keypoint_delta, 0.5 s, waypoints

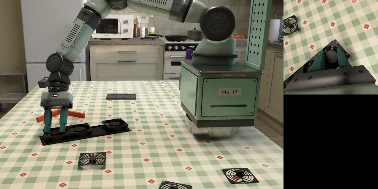R -283 363 921, 1 86 -50, -100 5 7, 40. Camera 400, 0 25 97, 100 -1 0

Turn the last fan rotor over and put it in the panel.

R511499498480506502489497501
